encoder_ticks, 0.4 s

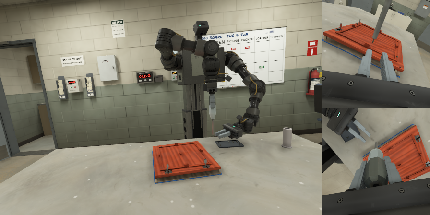R joints 103 22 -112 102 -70 8 107, 517 -166 285, 0 0 -100, 89 -46 0, 34. L joints 52 5 -126 53 39 26 -98, 499 -120 98, 12 -99 -12, -98 -13 13, 19. Torso joints 849. Base. Camera 1255 -586 428, -97 18 -16, 20 98 -9
3217,2293,769,3212,1252,2136,3266,34,2636,2105,617,2648,2492,2342,933,19,849,0,0,2048

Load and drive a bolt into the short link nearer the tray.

3208,2314,717,3040,1276,2183,3081,24,2712,2190,664,2868,2265,2197,1239,14,849,0,0,2048
